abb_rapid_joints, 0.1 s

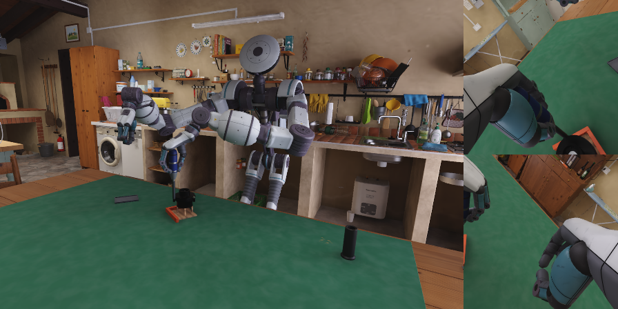R joints 76 47 -32 91 63 -79 0, 824 -336 306, 0 0 -100, 91 42 0, 0, tips 24 46 134, 27 71 136, 8 54 93. L joints 88 22 -67 93 46 -71 35, 800 -91 223, 3 -2 -100, -87 50 -3, 26, tips 30 -34 153, 33 -81 155, 9 -79 153. Torso joints 482. Base. Camera 1669 665 531, -86 -46 -21, -48 88 2
T_ROB_R: MoveAbsJ [75.8,46.6,-32.5,90.9,62.9,-79.4,0.0], vmax, fine, tool0;
T_ROB_R: g_MoveTo 0.0;
T_ROB_R: Set_thumb [24.3,45.8,133.5];
T_ROB_R: Set_index [27.0,71.4,135.7];
T_ROB_R: Set_middle [8.5,54.0,92.6];
T_ROB_L: MoveAbsJ [88.1,21.9,-66.6,92.5,45.9,-70.9,34.6], vmax, fine, tool0;
T_ROB_L: g_MoveTo 25.8;
T_ROB_L: Set_thumb [29.9,-33.8,153.4];
T_ROB_L: Set_index [32.7,-81.0,154.7];
T_ROB_L: Set_middle [8.6,-79.0,153.3];
Set_torso [481.6];
Set_base [0.0,0.0,0.0];

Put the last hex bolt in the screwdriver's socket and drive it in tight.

T_ROB_R: MoveAbsJ [75.9,46.6,-32.5,90.8,62.9,-79.4,-0.1], vmax, fine, tool0;
T_ROB_R: Set_thumb [24.2,45.8,133.5];
T_ROB_R: Set_index [27.0,71.2,135.6];
T_ROB_R: Set_middle [8.4,54.0,92.8];
T_ROB_L: MoveAbsJ [88.0,21.9,-66.8,92.3,45.9,-70.5,34.0], vmax, fine, tool0;
T_ROB_L: g_MoveTo 11.1;
T_ROB_L: Set_thumb [21.2,-61.1,144.4];
T_ROB_L: Set_index [32.1,-67.3,150.6];
T_ROB_L: Set_middle [8.6,-67.4,148.1];
Set_base [-0.1,0.0,0.0];
